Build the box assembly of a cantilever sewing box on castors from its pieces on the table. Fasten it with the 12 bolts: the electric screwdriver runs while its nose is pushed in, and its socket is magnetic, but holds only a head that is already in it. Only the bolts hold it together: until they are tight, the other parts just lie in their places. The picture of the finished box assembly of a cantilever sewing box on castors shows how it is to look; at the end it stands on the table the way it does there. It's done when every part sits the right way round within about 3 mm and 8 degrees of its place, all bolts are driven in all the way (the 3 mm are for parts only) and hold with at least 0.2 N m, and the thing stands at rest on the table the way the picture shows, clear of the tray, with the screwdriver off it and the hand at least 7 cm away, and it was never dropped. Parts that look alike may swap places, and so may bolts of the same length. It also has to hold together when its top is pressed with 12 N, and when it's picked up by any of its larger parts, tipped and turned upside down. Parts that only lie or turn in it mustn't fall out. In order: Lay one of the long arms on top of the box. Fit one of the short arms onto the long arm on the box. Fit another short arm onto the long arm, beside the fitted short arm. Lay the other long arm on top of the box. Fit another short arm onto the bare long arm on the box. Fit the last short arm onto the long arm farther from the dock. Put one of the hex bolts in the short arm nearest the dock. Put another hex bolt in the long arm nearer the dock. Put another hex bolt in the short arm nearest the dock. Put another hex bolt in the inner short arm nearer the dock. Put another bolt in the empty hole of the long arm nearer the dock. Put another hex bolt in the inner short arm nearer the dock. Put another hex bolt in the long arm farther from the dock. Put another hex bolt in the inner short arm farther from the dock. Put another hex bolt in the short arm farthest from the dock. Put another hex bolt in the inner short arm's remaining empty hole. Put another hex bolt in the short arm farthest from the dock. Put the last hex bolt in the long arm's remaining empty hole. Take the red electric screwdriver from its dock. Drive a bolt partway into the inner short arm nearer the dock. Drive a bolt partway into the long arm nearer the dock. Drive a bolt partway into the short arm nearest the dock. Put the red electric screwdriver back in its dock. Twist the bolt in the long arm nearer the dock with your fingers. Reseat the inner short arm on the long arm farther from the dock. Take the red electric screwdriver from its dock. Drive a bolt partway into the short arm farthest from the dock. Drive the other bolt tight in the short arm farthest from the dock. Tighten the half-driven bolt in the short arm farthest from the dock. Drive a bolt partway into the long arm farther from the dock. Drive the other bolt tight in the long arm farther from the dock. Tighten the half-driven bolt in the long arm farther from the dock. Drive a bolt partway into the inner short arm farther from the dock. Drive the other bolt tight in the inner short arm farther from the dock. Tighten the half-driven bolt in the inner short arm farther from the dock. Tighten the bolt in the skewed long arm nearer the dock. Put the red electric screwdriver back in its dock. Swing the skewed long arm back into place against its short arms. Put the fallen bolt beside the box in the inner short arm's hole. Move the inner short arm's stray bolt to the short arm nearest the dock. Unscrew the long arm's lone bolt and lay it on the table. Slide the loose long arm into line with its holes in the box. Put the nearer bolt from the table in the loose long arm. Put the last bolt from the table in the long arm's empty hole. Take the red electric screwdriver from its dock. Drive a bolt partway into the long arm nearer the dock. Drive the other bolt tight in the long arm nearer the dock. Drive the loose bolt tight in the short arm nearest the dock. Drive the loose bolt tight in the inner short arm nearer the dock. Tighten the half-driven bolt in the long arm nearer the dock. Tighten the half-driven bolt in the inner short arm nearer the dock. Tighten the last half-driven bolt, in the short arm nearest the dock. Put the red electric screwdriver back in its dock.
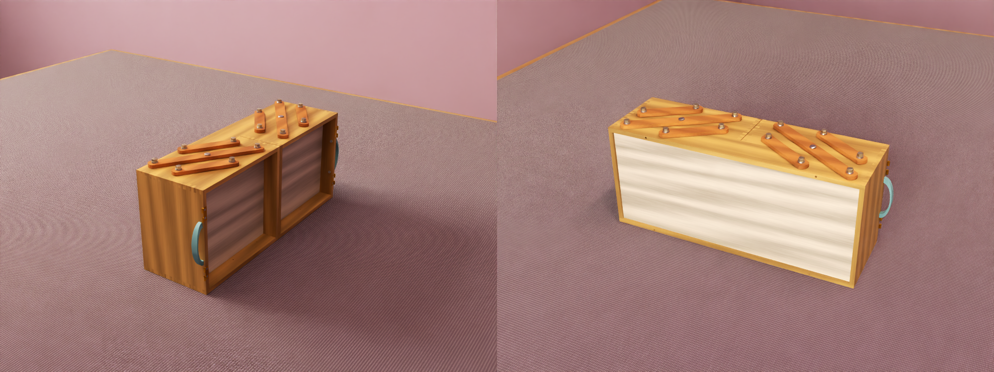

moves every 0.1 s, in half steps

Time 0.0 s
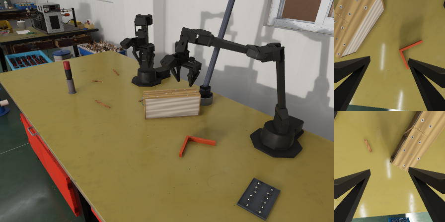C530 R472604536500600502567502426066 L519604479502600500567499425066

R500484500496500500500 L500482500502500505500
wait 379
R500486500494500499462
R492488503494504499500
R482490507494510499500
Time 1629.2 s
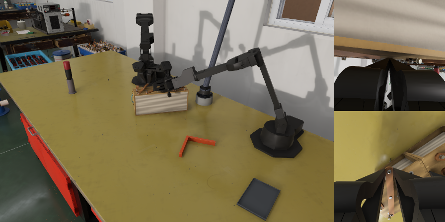C530 R474633547498600505595504470012 L495637543466552578407493465000

hold
hold
hold
hold
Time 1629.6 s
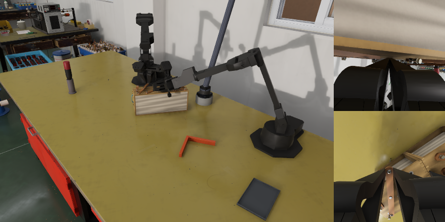C530 R474633547498600505595504470012 L495637543466552578407493465000

hold
hold
hold
hold
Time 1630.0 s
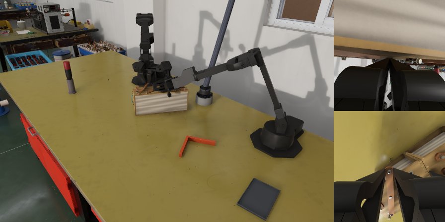C530 R474633547498600505595504470012 L495637543466552578407493465000

hold
hold
hold
hold
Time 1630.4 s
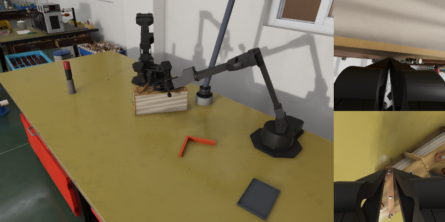C530 R474633547498600505595504470012 L495637543466552578407493465000

hold
hold
hold
hold
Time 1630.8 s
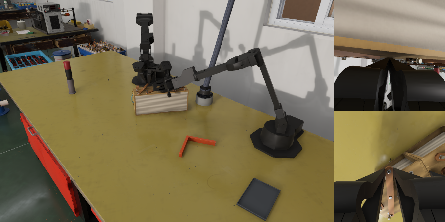C530 R474633547498600505595504470012 L495637543466552578407493465000

hold
hold
hold
hold
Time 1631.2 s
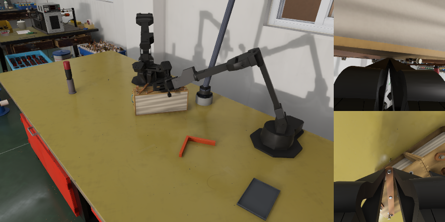C530 R474633547498600505595504470012 L495637543466552578407493465000

hold
hold
hold
hold
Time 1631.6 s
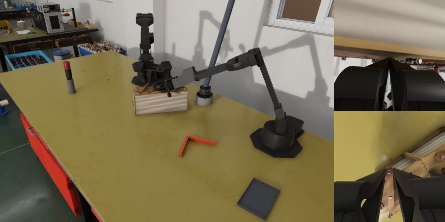C530 R474633547498600505595504470012 L495637543466552578407493465000

hold
hold
hold
hold
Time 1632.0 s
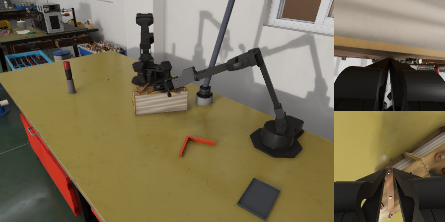C530 R474633547498600505595504470012 L495637543466552578407493464000

hold
hold
hold
R499468487487500501500
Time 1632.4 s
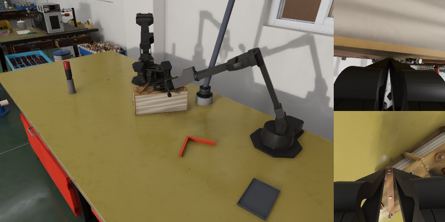C530 R474633547498600505595504470012 L495637543466552578407493464000

R500466491484500502500
R502466495 L527624475
R502468496482500501500
R502470496
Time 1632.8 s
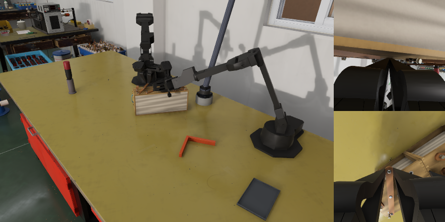C530 R474633547497600504595504470012 L495637543466552578407493464000

R502474496
R502474496
R503478497488500501500
R503480497
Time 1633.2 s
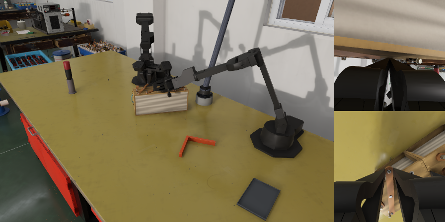C530 R474633547497600502595504470012 L495637543466552578407493464000

R503482497
R503484497
R503488497491498500500
R503490497
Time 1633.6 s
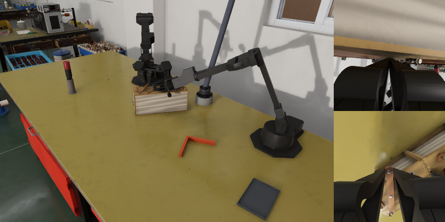C530 R474634547496600500595504470012 L495637543466552578407493464000

R503492497 L526620476
R503492497 L522604479483504484500
R503492499496500500500 L517586481486502487500
L512566483487502490500
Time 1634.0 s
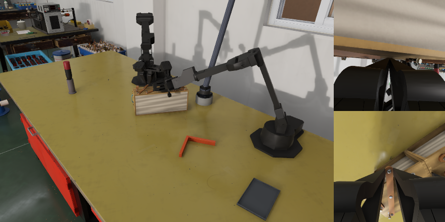C530 R474635547496600499595504470012 L495637543466552578407493464000

L508548486490502493500
L505528489493502497500
L502512490496502500500
L501508492
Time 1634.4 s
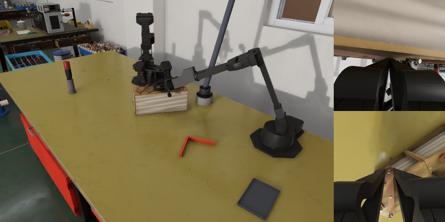C530 R474635547496600499595504470012 L495637543466552578407493464000

L501508492
hold
hold
hold
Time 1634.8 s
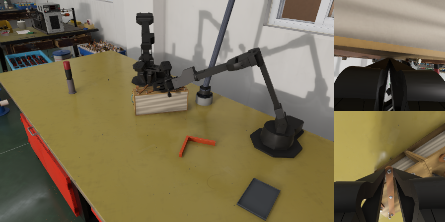C530 R474635547496600499595504470012 L495637542467552578407493465000

hold
hold
hold
hold
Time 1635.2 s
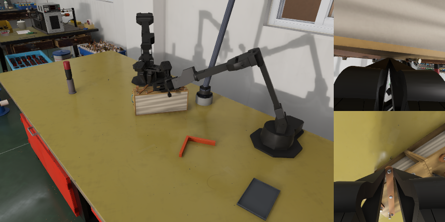C530 R474635547496600499595504470012 L495637542467552578407493465000

hold
hold
hold
hold
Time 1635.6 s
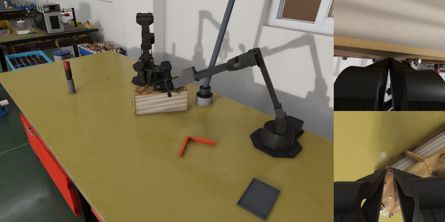C530 R474635547496600499595504470012 L495637542467553578407493465000

hold
hold
hold
hold
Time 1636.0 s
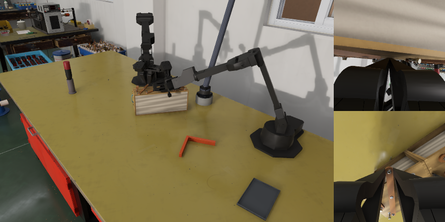C530 R474635547496600499595504470012 L495637542467553578407493465000

hold
hold
hold
hold
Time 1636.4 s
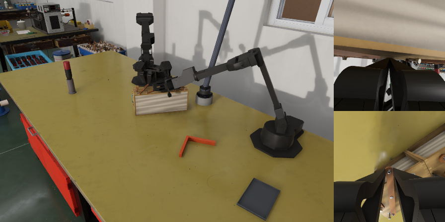C530 R474635547496600499595504470012 L495637542467553578407493465000

hold
hold
hold
hold
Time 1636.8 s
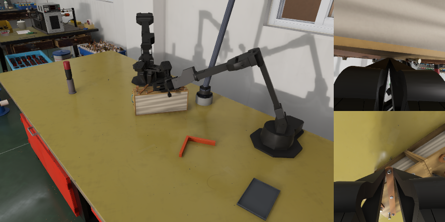C530 R474635547496600499595504470012 L495637542467553578407493465000

hold
hold
hold
hold
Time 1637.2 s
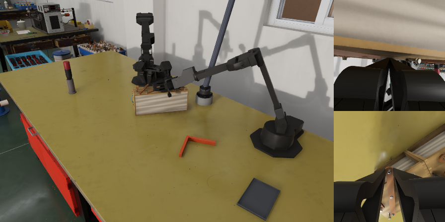C530 R474635547496600499595504470012 L495637542467553578407493465000

hold
hold
hold
hold
hold
hold
hold
hold
L501508494497500501500
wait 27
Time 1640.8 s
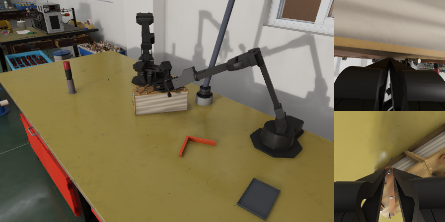C530 R474635547496600499595504470012 L495637542466552578407493465000

hold
hold
hold
hold
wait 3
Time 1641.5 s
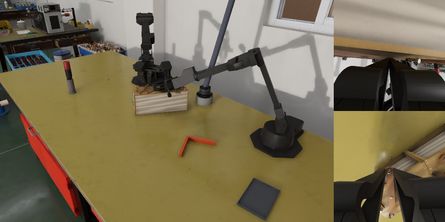C530 R474635547496600500595504470012 L495637542466552578407493465000

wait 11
L501508494496500500500
hold
hold
hold
L501508494
hold
hold
hold
hold
hold
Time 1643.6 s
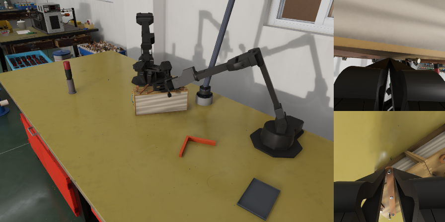C530 R474635547496600500595504470012 L495637542466552578407493465000

hold
hold
hold
hold
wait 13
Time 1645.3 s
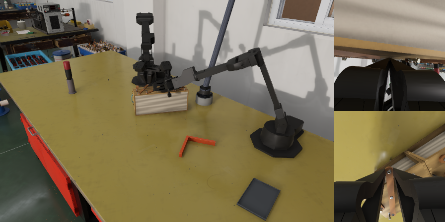C530 R474635547496600500595504470012 L495637542466553578407492465000

hold
hold
hold
hold
hold
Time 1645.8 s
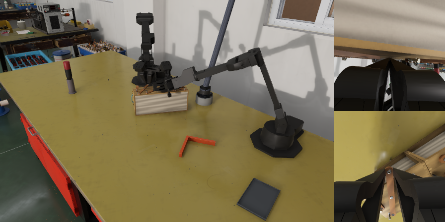C530 R474635547496600500595504470012 L495637542466553578407492465000

L502502496497500501500
L503496497499500502500
L503482497501500503500
L502466495502500505500
L500456489
L502446481
L502436470503498508500
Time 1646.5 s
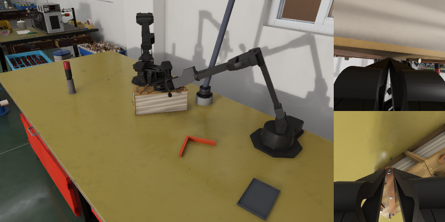C530 R474635547496600500595504470012 L496637542467553578406493465000

L507428459
L515426447505498509500
L522424435508500508540
L529422421509500509540
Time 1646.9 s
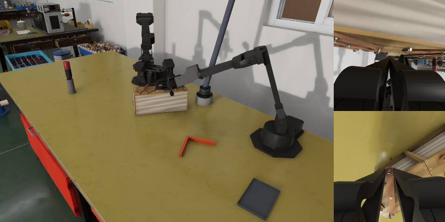C530 R474635547496600500595504470012 L499632535467552578407492465001

L533418405514500508540
L538416394517500510540
L543414388520502509540
L543418394522502510538
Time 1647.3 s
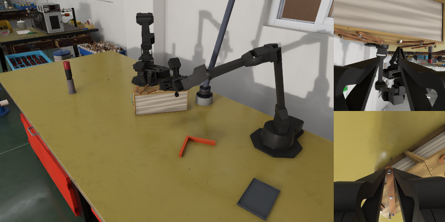C530 R474635547496600500595504470012 L504624520467546582406493466037

L541424409519502511500
L533436431515500511500
L526446452513500510500
L517456472
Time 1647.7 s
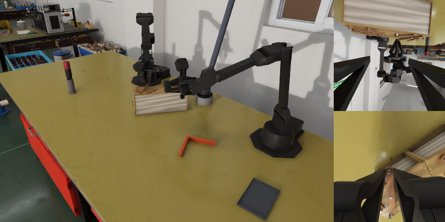C530 R474635547496600500595504470012 L510618507466539586406494466066

hold
L505468494
hold
hold
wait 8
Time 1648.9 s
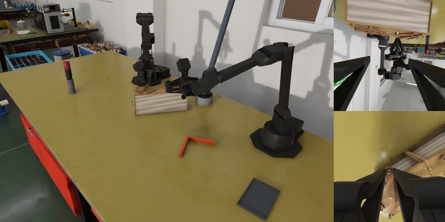C530 R474635547496600500595504470012 L511617506467537587406495466066

hold
hold
hold
hold
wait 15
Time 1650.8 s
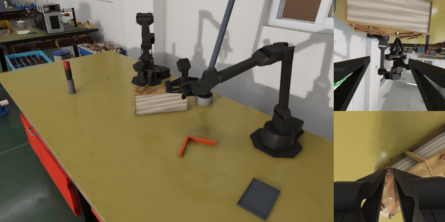C530 R474635547496600500595504470012 L511617506467537587406495466066

R503486493
R506484492
R507484490
R510484487494504499500
R516482483494506499500
R522482481494512499500
R525480478494516499500
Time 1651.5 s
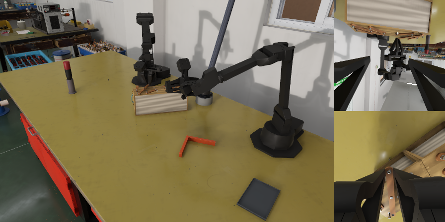C530 R475635547496600499595504468012 L511617506467537587406495466066

R526480476494520499500
R526480476494524499500
R528480475494524499500
R527480473494526499500
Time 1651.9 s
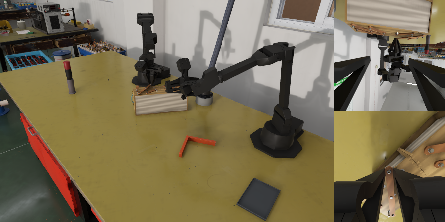C530 R478634544496600499589504454012 L511617506467537587406495466066

R525482474494524499500
R522482475494522499500
R521482477494520499500
R518484480494514499500
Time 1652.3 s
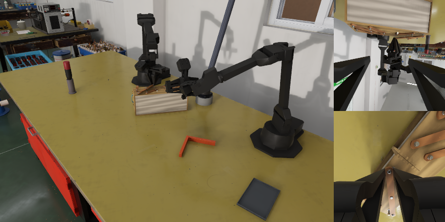C530 R481633542495600499582503443012 L511617506466537587406495466066

R513484482494510499500
hold
hold
hold
